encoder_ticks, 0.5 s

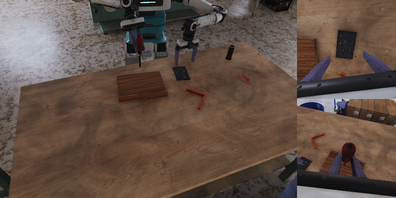R joints 114 39 -105 117 -113 61 -111, 548 -79 1056, 65 23 -73, 33 -94 0, 30. L joints 70 49 -73 108 78 -96 75, 437 224 878, 0 0 -100, -32 95 0, 118. Torso joints 356. Base. Camera 1592 -123 1693, -71 6 -70, 9 100 0
3344,2490,857,3380,759,2746,782,30,2843,2607,1219,3281,2936,959,2903,118,356,0,0,2048

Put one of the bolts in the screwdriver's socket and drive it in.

3302,2510,833,3301,727,2709,745,1,2798,2584,1211,3301,2877,974,3146,38,356,0,0,2048
